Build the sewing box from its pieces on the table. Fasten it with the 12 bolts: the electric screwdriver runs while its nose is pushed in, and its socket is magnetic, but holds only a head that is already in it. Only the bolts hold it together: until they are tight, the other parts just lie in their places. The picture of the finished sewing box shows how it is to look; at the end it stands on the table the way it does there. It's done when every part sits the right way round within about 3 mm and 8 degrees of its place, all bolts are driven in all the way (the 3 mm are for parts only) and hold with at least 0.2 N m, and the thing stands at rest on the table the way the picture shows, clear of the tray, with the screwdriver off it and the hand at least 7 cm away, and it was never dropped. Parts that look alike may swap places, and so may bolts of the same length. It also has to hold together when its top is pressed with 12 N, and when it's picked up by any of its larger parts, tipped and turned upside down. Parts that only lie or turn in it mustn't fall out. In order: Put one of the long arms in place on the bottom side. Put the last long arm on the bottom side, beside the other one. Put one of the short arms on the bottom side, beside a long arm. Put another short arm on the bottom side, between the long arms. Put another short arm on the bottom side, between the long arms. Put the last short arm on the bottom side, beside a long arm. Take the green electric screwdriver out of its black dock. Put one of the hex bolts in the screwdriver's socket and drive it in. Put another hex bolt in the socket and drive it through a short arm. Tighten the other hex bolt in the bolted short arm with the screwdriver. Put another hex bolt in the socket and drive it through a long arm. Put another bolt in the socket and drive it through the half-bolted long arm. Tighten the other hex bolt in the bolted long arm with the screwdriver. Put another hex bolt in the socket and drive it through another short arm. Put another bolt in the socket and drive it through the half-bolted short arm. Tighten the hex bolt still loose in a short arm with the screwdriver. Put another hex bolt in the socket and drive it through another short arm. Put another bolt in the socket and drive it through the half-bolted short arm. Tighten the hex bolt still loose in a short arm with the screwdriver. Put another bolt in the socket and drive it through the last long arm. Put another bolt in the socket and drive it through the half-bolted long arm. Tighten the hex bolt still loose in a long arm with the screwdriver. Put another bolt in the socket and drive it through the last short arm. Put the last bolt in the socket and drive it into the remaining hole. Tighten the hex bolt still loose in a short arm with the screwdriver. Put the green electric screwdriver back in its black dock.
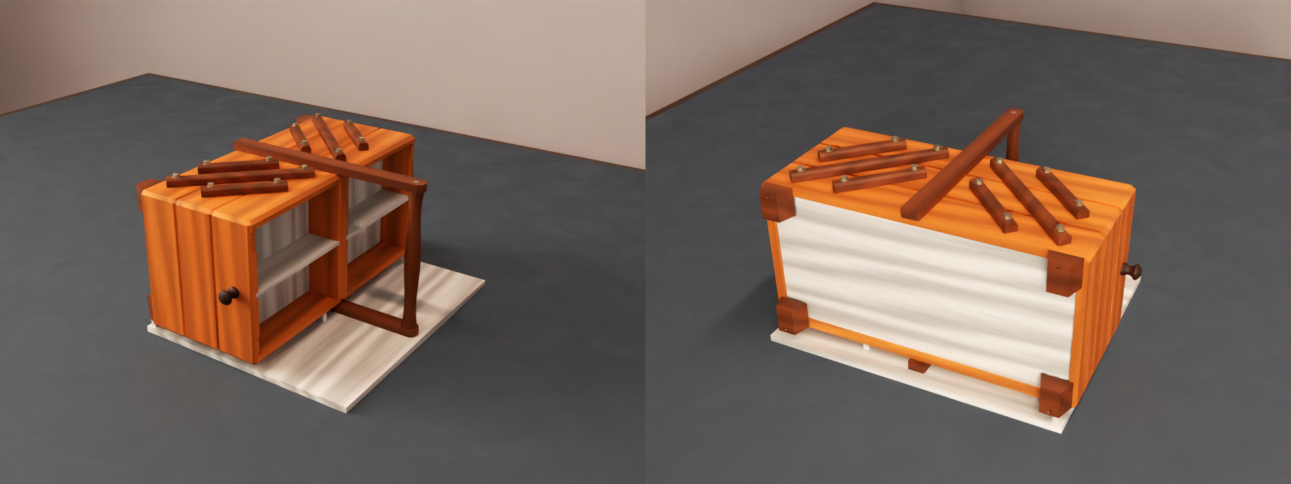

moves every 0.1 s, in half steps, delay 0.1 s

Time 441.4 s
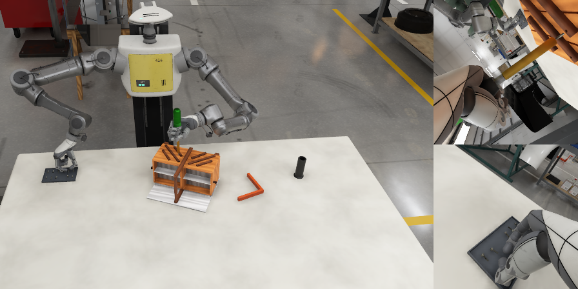C536 R341825630517597485409510460001t518538623i519564624m507547580r489543571e285743692 L466755602469509405595496469000t522436615i522459573m506460573r490464567e550784706

hold
L500500502m500491488
L500504500
L500504500
hold
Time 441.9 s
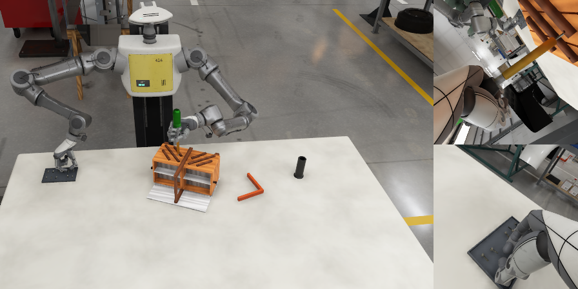C536 R341825630517597485409510460001t518538623i519564624m507547580r489543571e285743692 L466756601469508405595496469000t522436615i522459573m506460573r490464567e550785706

hold
Lr499490491
hold
hold
hold
